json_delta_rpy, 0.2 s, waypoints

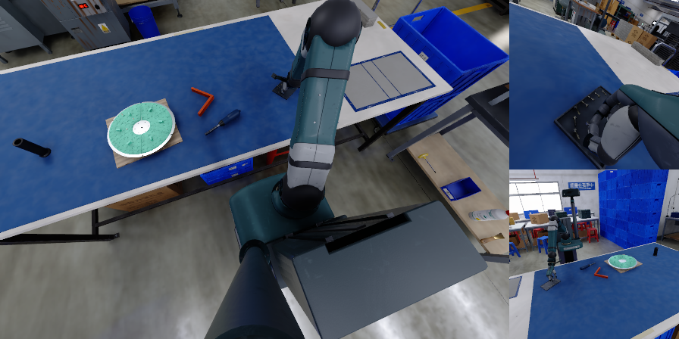R 618 -221 9, 19 20 -96, 71 -70 -1, 0, tips 18 40 106, 19 53 107, 7 45 63. Base. Camera -7 155 697, 34 -12 -93, -33 -95 0

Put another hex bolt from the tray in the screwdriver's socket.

{"arm": {"position": {"x": 0.0, "y": 0.0, "z": 1.9}, "rotation": {"roll": -0.1, "pitch": 0.2, "yaw": -0.2}, "thumb": {"thumb_x": 0.4, "thumb_y": 2.6, "thumb_z": -1.6}, "index": {"index_x": 0.6, "index_y": -3.8, "index_z": -2.1}, "middle": {"middle_x": 0.0, "middle_y": -0.2, "middle_z": 0.6}}}
